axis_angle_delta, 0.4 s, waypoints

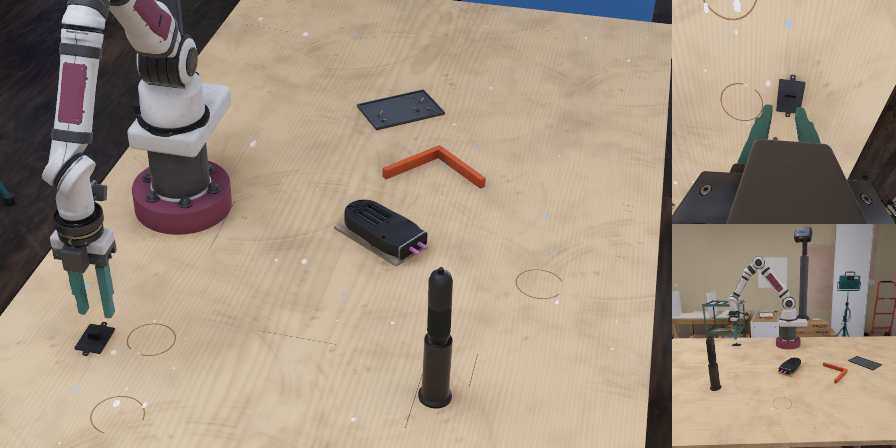R 6 -353 66, 1 0 -100, -100 -3 -1, 30. Camera 686 -1460 1160, -21 77 -60, 96 26 -1

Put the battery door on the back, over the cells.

position: -0.9 -0.2 -1.3; rotation: 0.01 0.80 -0.60 1.1
